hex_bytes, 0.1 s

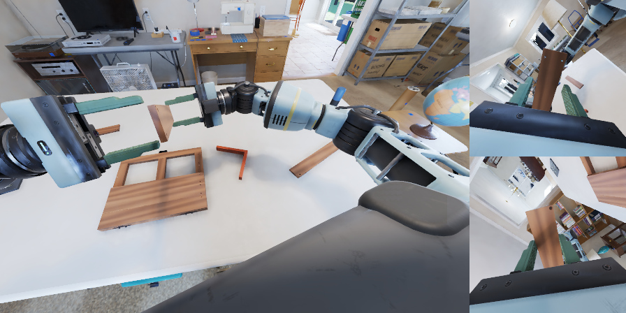R -161 243 351, -93 0 -38, 19 87 -46, 44. L -140 151 189, 92 0 38, 19 86 -46, 58. Base. Head -22 50. Camera 1251, 0 77 64, 100 0 0

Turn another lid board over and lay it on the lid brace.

800800800800800800B0F8007FE8417FF80C807791800800800800800
